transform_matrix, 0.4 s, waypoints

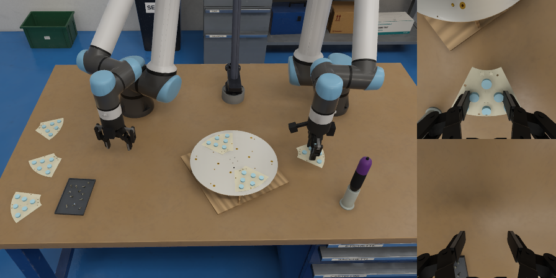R 366 -439 78, 0 1 -100, 15 99 1, 71. L 409 247 91, 0 1 -100, -100 10 0, 57. Camera 1305 -138 1034, -71 2 -70, 2 100 0
right matrix: -0.989 0.147 0.002 0.366 0.147 0.989 0.013 -0.439 0.000 0.013 -1.000 0.078; gripper: 0.071
left matrix: -0.095 -0.995 -0.001 0.409 -0.995 0.095 0.010 0.247 -0.010 0.001 -1.000 0.091; gripper: 0.057

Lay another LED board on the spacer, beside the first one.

right matrix: -0.924 0.382 -0.001 0.376 0.381 0.924 0.003 -0.582 0.002 0.002 -1.000 0.069
left matrix: -0.062 -0.998 0.000 0.423 -0.998 0.062 0.000 0.109 0.000 0.000 -1.000 0.103; gripper: 0.047
